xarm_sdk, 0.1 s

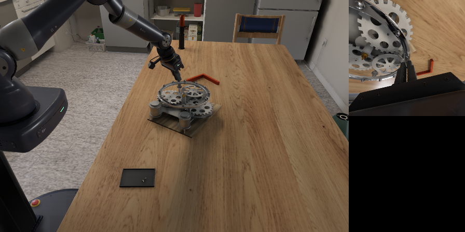R 545 480 886, 30 29 -91, -70 71 0, 6. Base. Camera 643 -616 1439, -8 81 -57, 99 11 1
arm.set_servo_cartesian([545.0, 480.5, 885.7, -179.8, 24.5, -135.5])
arm.set_gripper_position(46)
base.move(0.0, 0.0, 0.0)

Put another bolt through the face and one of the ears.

arm.set_servo_cartesian([544.8, 480.2, 884.2, -179.8, 24.3, -135.5])
arm.set_gripper_position(0)
base.move(0.0, 0.1, 0.0)
